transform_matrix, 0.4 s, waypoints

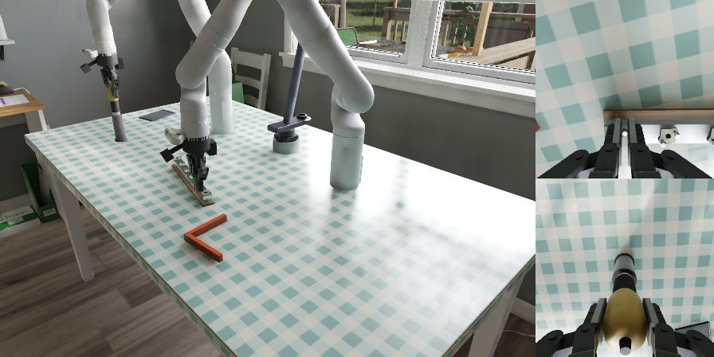R 425 -520 956, 0 0 -100, -5 -100 0, 36. L 463 130 824, 2 0 -100, -24 -97 0, 5. Camera 981 1032 1339, -59 -68 -44, -76 65 -1
right matrix: 0.999 -0.050 0.002 0.425 -0.050 -0.999 -0.003 -0.520 0.002 0.003 -1.000 0.956; gripper: 0.036
left matrix: 0.972 -0.236 0.024 0.463 -0.236 -0.972 -0.004 0.130 0.025 -0.001 -1.000 0.824; gripper: 0.005

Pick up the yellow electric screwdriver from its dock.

right matrix: 0.999 -0.050 0.001 0.425 -0.050 -0.999 -0.003 -0.520 0.001 0.002 -1.000 0.957; gripper: 0.026
left matrix: 0.971 -0.236 0.028 0.463 -0.236 -0.972 -0.011 0.130 0.030 0.004 -1.000 0.822; gripper: 0.019
